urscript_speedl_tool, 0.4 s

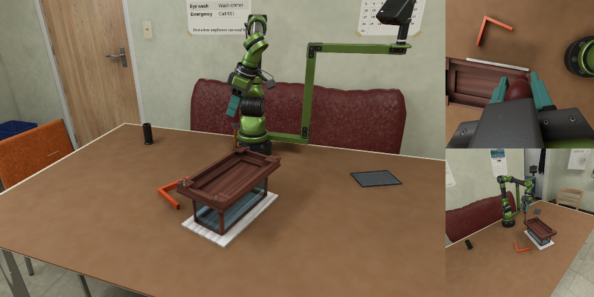R 23 333 982, -32 94 10, 31 0 95, 39. Camera 625, -1 43 90, 100 3 0

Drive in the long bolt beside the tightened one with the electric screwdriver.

speedl(in_tool([-0.001, 0.000, 0.002, 0.00, 0.00, 0.00]), a=5)
rq_move(177)
